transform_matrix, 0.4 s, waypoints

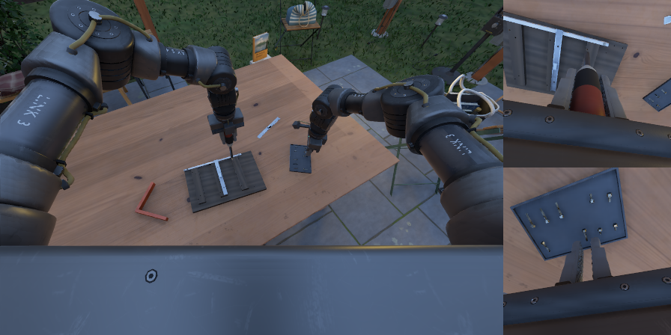R 608 -253 45, 0 0 -100, 98 -20 0, 13. L 572 85 178, 0 0 -100, 34 -94 0, 32. Base. Head 0 60. Camera 118 1 753, 50 0 -87, 0 -100 0
right matrix: 0.200 0.980 -0.003 0.608 0.980 -0.200 0.004 -0.253 0.004 -0.004 -1.000 0.045; gripper: 0.013
left matrix: 0.941 0.337 -0.001 0.572 0.337 -0.941 0.000 0.085 -0.001 0.000 -1.000 0.178; gripper: 0.032
base: 0.000 0.000 0.000
head: -0.001 1.048

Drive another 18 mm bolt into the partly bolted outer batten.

right matrix: 0.198 0.980 -0.001 0.606 0.980 -0.198 0.004 -0.252 0.003 -0.002 -1.000 0.039
left matrix: 0.941 0.337 0.001 0.571 0.337 -0.941 0.000 0.084 0.001 0.000 -1.000 0.179; gripper: 0.010
head: 0.001 1.046
